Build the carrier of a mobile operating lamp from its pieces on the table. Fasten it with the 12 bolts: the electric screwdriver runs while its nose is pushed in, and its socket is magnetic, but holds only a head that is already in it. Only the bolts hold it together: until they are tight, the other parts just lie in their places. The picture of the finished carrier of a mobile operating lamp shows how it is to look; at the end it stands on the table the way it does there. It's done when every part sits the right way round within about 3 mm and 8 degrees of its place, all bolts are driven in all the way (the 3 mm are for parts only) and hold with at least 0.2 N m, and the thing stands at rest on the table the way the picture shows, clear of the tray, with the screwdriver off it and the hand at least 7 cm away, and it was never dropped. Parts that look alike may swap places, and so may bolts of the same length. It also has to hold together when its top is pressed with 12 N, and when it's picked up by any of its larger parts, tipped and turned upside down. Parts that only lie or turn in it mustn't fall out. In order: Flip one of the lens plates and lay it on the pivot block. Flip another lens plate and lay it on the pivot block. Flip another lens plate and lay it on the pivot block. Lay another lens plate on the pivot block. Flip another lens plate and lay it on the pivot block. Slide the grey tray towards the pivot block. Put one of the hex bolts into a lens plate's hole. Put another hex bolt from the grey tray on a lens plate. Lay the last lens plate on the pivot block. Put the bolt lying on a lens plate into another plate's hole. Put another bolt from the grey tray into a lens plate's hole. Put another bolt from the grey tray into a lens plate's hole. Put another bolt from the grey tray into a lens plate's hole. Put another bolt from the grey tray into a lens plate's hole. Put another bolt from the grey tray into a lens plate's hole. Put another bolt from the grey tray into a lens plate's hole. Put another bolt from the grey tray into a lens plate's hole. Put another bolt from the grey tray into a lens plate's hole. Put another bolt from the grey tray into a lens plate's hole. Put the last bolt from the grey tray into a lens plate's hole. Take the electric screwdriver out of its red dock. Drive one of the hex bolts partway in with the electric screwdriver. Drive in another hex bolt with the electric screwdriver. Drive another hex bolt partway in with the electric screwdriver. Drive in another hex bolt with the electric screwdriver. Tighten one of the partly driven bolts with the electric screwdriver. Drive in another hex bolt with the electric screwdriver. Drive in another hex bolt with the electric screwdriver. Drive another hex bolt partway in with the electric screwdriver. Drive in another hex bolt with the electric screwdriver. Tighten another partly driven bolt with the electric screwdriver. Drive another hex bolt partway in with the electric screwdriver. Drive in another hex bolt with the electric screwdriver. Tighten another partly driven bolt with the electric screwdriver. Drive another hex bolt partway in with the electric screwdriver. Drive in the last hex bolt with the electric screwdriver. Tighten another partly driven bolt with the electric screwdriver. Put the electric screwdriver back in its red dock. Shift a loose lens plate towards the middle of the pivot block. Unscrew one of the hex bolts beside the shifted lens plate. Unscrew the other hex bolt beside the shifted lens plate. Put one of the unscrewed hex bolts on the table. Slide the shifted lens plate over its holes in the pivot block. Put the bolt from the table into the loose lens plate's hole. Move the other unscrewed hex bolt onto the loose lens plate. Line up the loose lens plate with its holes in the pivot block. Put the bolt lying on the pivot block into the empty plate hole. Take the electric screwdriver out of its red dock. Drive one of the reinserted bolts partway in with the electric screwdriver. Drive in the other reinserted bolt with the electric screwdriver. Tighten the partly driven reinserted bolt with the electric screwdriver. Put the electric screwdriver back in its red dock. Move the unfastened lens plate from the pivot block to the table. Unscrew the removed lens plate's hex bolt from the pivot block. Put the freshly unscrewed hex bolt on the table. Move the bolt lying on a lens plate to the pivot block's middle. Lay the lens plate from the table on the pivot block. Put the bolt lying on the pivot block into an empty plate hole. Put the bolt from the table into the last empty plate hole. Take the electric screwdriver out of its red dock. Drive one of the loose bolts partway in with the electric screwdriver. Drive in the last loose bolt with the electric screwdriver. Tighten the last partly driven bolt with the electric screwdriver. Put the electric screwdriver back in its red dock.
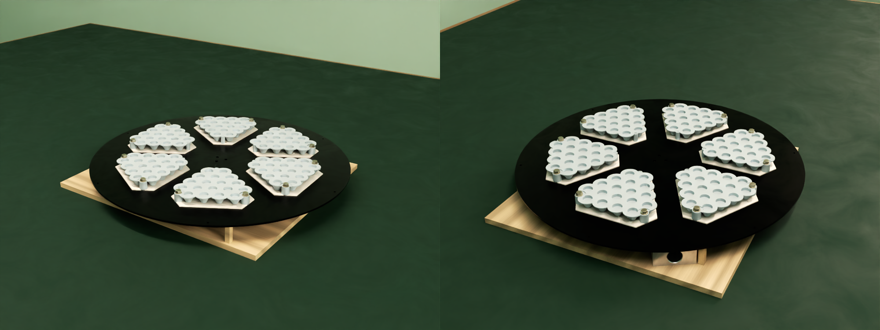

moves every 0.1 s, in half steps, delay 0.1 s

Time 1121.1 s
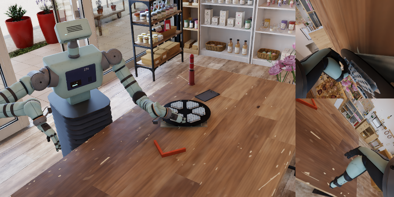C529 R371717543502600499570498428081t513489603i518587605m503589605e283683577 L535742617546547575421484559000t515466590i516456591m506463557e472731669

L501500504501500496500
L500500500502500490500
L497498500504500484500t499499499
L496498501506500483500
